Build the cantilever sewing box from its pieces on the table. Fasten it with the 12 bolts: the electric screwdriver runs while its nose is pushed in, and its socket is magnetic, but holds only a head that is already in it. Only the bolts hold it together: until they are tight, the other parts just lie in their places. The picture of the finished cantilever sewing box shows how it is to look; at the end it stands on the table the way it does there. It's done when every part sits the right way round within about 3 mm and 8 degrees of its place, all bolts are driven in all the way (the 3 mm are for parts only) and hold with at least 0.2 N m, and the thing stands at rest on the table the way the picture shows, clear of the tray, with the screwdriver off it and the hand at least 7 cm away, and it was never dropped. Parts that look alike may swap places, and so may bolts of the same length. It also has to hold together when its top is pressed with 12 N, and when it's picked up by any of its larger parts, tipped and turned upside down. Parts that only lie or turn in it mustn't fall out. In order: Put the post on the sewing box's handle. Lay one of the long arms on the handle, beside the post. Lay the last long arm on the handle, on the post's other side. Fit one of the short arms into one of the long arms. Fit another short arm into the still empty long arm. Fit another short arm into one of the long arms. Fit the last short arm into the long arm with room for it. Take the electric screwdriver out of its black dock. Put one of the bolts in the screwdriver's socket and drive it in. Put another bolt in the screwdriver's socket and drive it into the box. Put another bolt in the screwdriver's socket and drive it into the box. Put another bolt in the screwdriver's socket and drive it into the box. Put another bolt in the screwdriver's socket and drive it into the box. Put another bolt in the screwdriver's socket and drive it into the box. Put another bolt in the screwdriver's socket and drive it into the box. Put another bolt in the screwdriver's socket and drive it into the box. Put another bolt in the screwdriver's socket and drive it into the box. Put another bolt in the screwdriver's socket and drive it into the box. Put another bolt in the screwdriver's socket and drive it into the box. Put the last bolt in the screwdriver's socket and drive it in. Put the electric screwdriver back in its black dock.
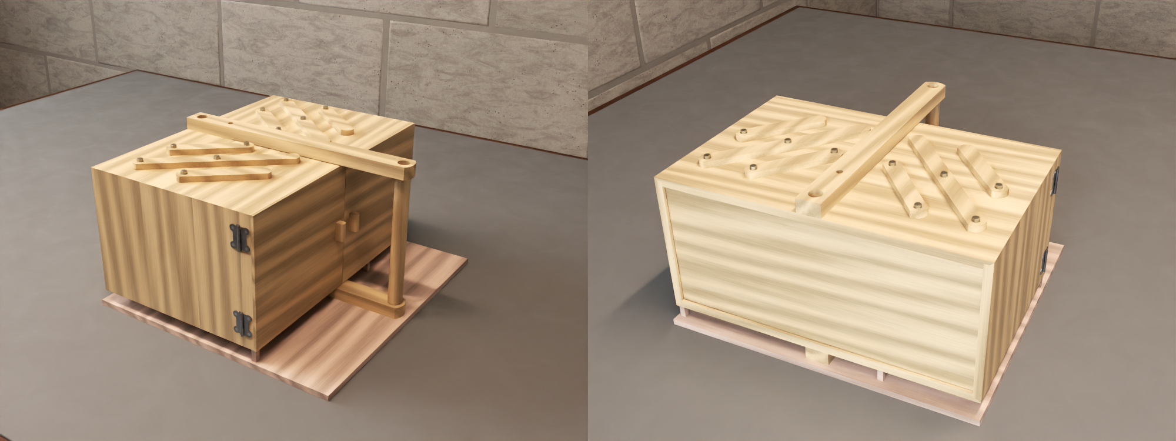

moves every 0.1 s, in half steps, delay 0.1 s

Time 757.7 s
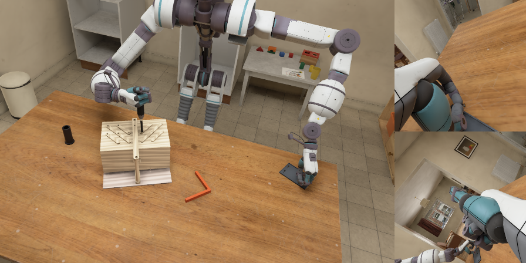C541 R474691529594491532531496405000t585617599i532546577m507544571e398735645 L649779489487598487485511598000t524450632i528435635m509446582e690645593

R566472478500490500500 L409492461500504515500
R582478473500488500500 L405486462501502516500
R591484468500486500500 L404484467501502516500
R594484465499486502500e537498415 L401484472503502518500t501498499
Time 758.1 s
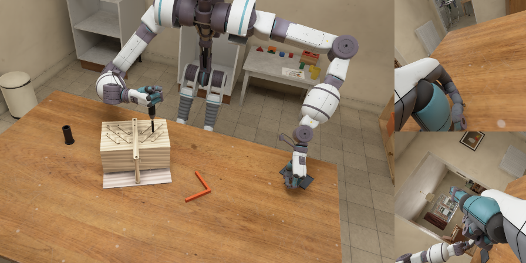C541 R488686525591490540539495408000t585617599i532546577m507544571e401736633 L630776481477596487486510598000t524450632i528435635m509446582e687651587

R595482462499486502500 L401482476506502519500
R596480464499486502500 L402482480506504521500
R596480466501486502500 L403480484507504523500
R597478468499488502500e546488419 L405476483510504524500e483514465
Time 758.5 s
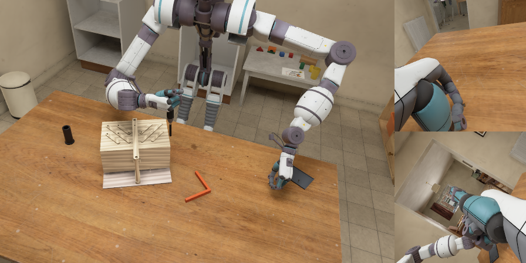C541 R508682518586490550550495413000t585617599i532546577m507544571e411736615 L609773477464593492487504599000t524450632i528435635m509446582e684656580

R595480469499488502500 L405472489512504526500
R593480467499486502500 L408468493513506529500
R594480465499486502500 L410470500514506531500
R596482464499488502500 L415468497514506533500
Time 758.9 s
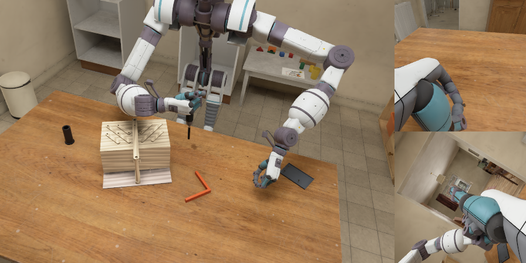C541 R527678512580490559559495419000t585617599i532546577m507544571e423733598 L588766475446584501490493599000t524450632i528435635m509446582e681659574

R584486472499490502500e555478439 L430472498513506529500
R564488478499492502500 L448476499510506524500
R551488482499492502500 L457478503508506520500
R547488483498494501500 L461480502506506519500
